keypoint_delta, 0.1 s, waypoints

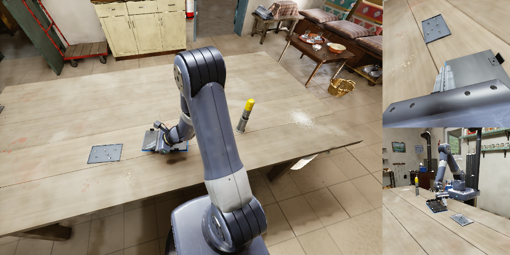R -200 658 404, -79 61 2, 0 -3 100, 1. Base. Camera 690, 0 78 62, 100 0 0

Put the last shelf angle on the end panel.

R498503501502503503501503494 B500500500
